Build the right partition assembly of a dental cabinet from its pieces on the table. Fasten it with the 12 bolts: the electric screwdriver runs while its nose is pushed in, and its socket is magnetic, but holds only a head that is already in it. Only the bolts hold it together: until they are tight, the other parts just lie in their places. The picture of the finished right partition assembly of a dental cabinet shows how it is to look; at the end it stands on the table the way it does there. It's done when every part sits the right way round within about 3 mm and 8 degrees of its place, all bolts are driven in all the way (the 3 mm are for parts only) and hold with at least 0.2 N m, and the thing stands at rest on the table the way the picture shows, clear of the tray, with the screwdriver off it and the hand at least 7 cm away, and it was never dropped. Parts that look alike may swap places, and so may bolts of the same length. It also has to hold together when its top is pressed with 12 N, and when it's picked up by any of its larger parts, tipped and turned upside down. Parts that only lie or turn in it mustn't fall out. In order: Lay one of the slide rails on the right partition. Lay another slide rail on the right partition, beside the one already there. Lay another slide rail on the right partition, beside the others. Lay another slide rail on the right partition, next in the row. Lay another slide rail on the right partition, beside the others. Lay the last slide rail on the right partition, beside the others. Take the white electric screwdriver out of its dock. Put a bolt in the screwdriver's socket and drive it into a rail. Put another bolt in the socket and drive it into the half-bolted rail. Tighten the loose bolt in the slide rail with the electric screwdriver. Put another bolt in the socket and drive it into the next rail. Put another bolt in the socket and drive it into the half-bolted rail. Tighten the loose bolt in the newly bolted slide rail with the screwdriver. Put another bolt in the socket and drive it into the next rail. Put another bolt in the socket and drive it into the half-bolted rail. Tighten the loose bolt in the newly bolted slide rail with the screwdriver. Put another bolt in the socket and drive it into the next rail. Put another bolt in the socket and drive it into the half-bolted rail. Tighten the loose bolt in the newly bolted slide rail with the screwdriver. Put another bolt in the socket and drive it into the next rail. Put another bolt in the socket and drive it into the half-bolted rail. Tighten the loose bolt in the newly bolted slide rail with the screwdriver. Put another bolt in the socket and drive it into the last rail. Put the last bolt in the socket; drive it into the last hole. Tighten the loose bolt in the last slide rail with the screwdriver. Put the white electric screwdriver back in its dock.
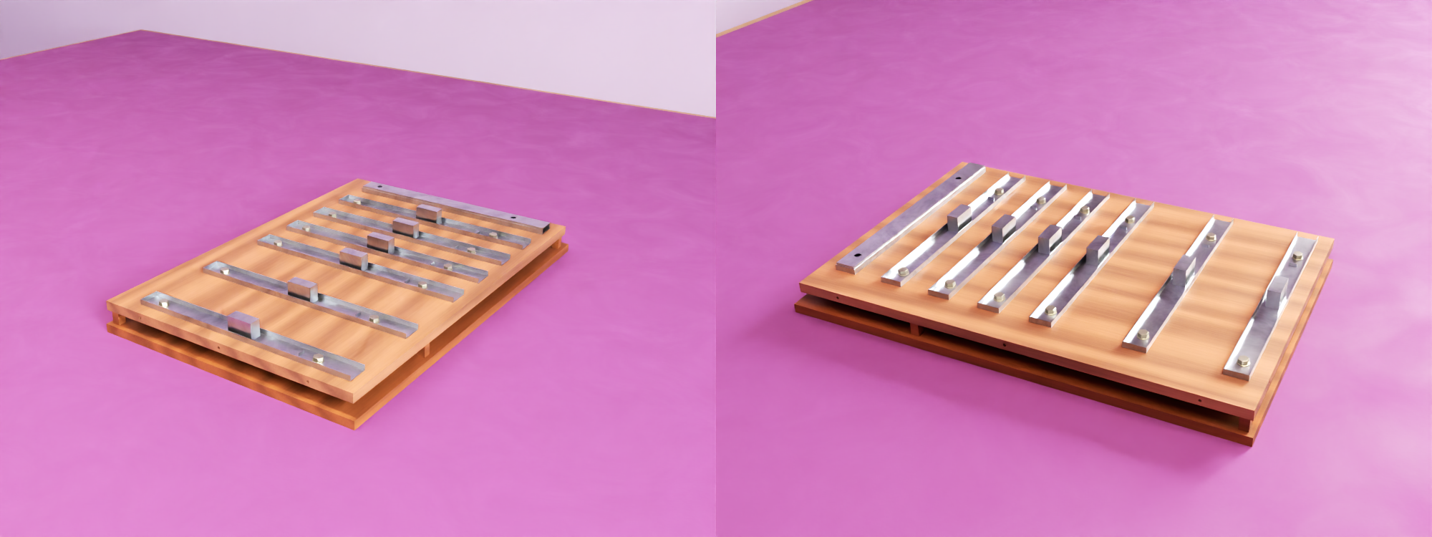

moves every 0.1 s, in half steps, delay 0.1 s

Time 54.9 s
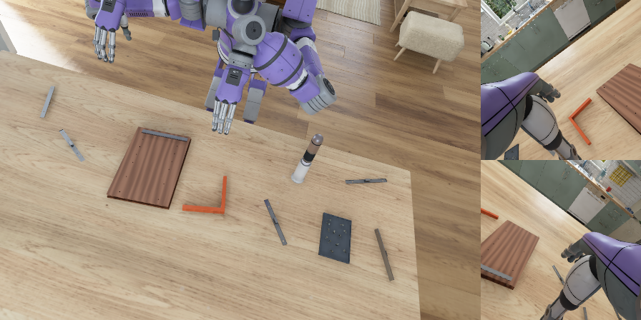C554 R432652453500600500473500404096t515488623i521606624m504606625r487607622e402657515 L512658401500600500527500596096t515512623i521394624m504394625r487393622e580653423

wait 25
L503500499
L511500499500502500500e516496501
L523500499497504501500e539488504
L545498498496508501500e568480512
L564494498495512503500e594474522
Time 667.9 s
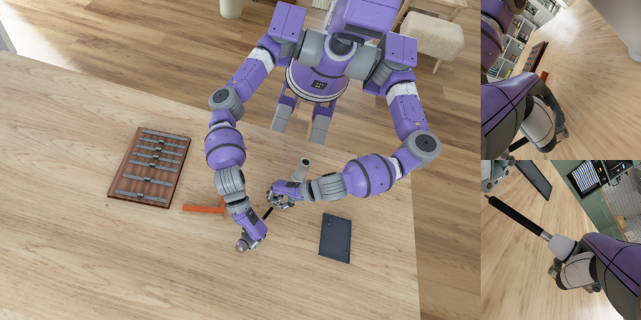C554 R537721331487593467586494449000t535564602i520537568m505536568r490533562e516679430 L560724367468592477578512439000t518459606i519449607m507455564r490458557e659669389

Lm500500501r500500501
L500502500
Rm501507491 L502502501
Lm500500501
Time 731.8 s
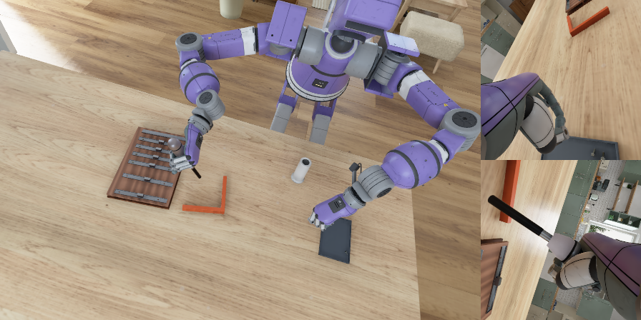C554 R478690370420545460546501411000t535564602i520537568m506536568r490533562e483671481 L590714351510599490597492522000t518461606i519448608m507455563r490457556e673646391

R567526438513474468500 L444498541486550504500
R569528437514474469500 L446498541487550506500
R571530437516474471500i501508489 L445502539487550508500e475520492
R573530438517476474500m499507491 L445506539487550508500
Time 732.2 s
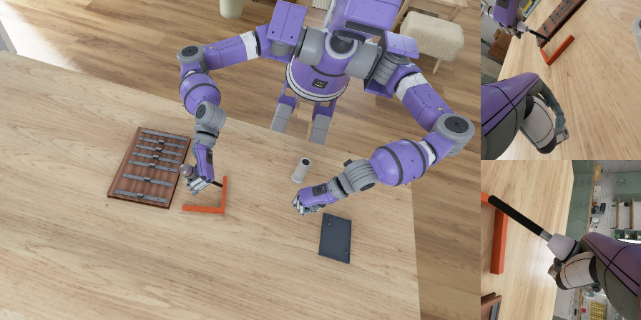C554 R493697356441565452562498421000t535564602i520538568m506537568r490533562e487674467 L578714359500597478599497485000t518461606i519448608m507455563r490457556e669650390

R575532438519476475500r500509492 L444514536487550508500
R569526443516478476500 L447522533488548511500
R573530444518478477500 L449534527490544511500
R574532447518478478500e548500425 L457536515490536511500
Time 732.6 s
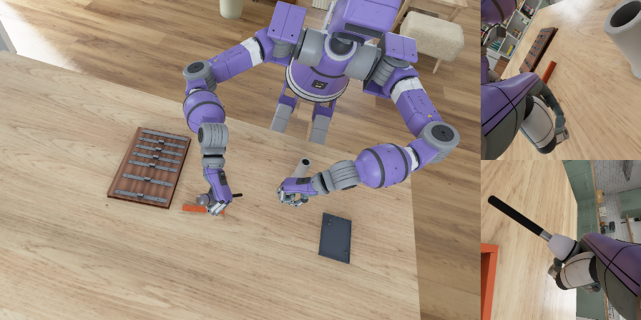C554 R510704343461580454574497432000t535564602i520538568m505536568r491533562e495676451 L566718366484595472587501451000t518461606i519448608m507455563r490457556e661659389

R578532448517478480500 L466534506492524510500
R578536450519480481500 L477526494496514507500
R573538459518482483500 L485514489498506506500
R565536469515484486500m500507492 L492508491498500506500
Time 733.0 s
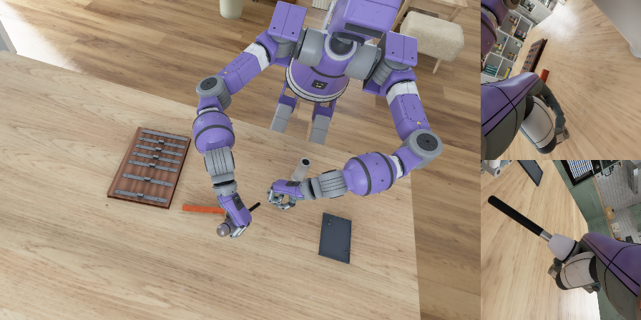C554 R527713332480590461582494444000t535564602i520538568m505536568r491533562e509677435 L560724365475592471580504441000t518461606i519448608m507455563r490457556e657666389

R556534483512488489500 L497502497498498506500
R541526497508492494500 L500500500499500504500
R523518506503496497500r499509493
R510510508
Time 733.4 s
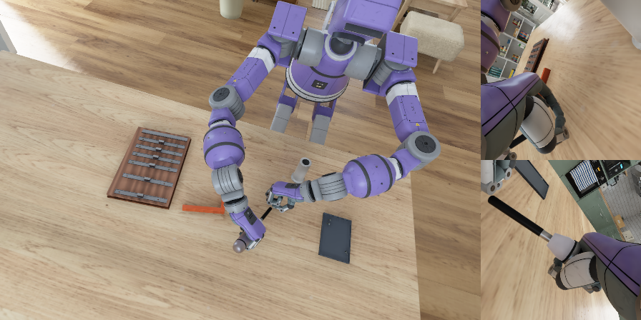C554 R536720331487593466586493449000t535564602i520538568m505536568r491533562e516678430 L559724365472591470580505441000t518461606i519448608m507455563r490457556e657667389

R504504506
hold
R499500502502500501500i502509489m501508492
R500498500
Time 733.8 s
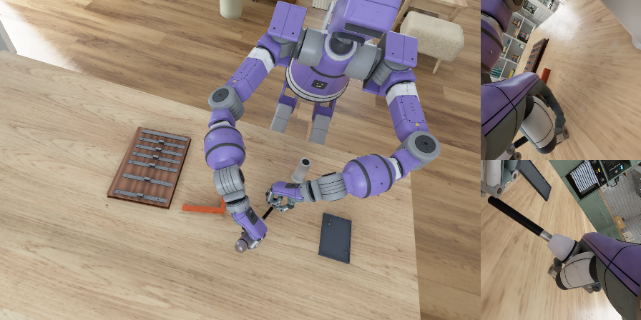C554 R537721331487593466586493449000t535564602i520538568m505536568r491533562e516679431 L559724365472591470580505441000t518461606i519448608m507455563r490457556e657667389

hold
hold
hold
L500500500
Ri501508489
Rm499507491
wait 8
Ri501508489r499508492
hold
hold
hold
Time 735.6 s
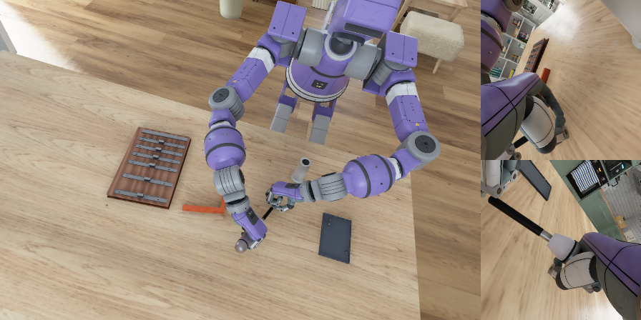C554 R537720331487593466586494449000t535564602i520538568m505536568r491533562e516679430 L559724365472591470580505441000t518461606i519448608m507455563r490457556e657667389

L500498500499504515500t501493496i502507495m500500501r500500501e516514503
Rm500507492 L500494500500512540500t501490494i502510493
L501494496501516559500
L501498492503516566500t501489494i499510493
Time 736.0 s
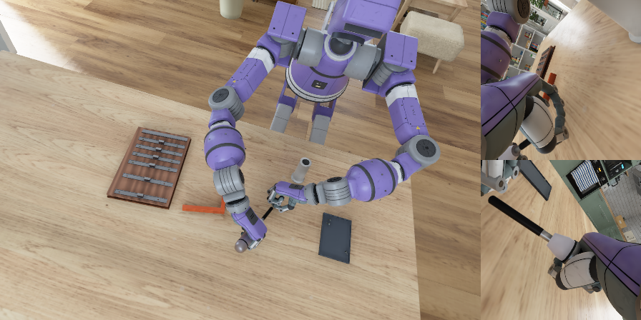C554 R537720331487593466586494449000t535564602i520538568m505536568r491533562e516679430 L558723365448581474572525435000t517460606i521448608m507455563r490457556e663679393

L499500489505512556500t503490494m500500499r500500499
Ri500509489r499509493 L498500493506506534500
R499498502 L497498497504504514500
L497498497
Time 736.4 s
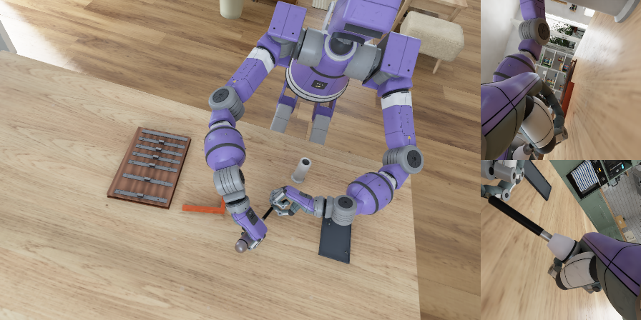C554 R537720331487593466586494449000t535564602i519538568m505536568r490533562e516679430 L557722363427565480558545432000t517460606i520448608m507455563r490457556e662692398

L497496497502500501500
Ri501508489 L499498497503502497500
Rm501507492 L499498497509506490500
L497498497516510484500e468468481
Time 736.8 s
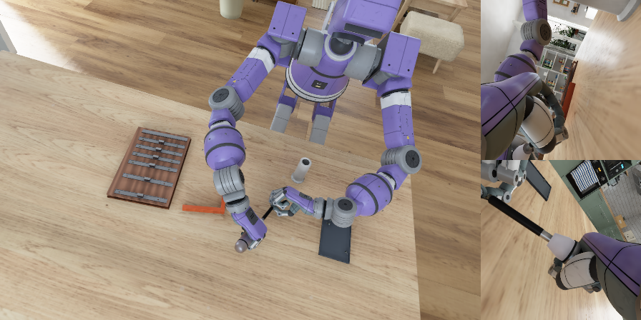C554 R537720331487593467586494449000t535564602i520538568m506536568r490533562e516679430 L557722363429569486558546433000t517460606i520448608m507455563r490457556e660691397

L497498495520512479500
L497498495520514477500
Ri502508489 L499496496520514477500
L499496497517512480500
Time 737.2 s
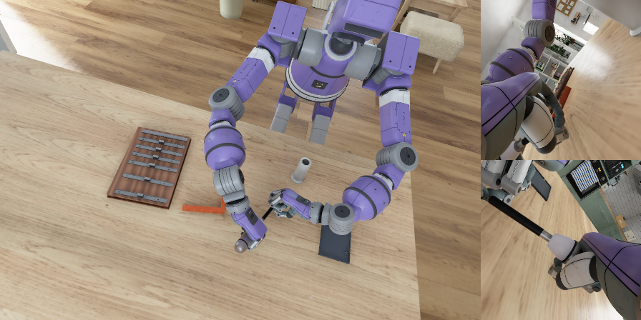C554 R537720331487593467586494449000t535564602i520538568m506536568r490533562e516679430 L557722363439579502558547434000t518460606i520448608m507455563r490457556e650683394

L499494497513508479500
Rm500507491 L499494497509504478500
L497494497495494469500
L494496498475480454500e525444481
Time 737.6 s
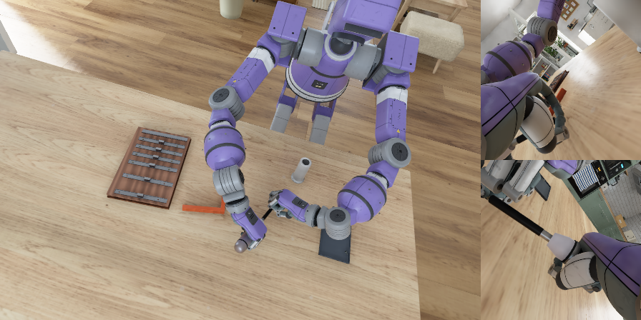C554 R537720331487594467586494449000t535564602i520538568m506536568r490533562e516679430 L557722363454588507565539435000t518460606i520448608m507455563r490457556e643678392

L494496500462472443500
Rm499507492 L494496504454466436500
L492498504450462433500e457380490
Ri501508489 L492500504451462431500
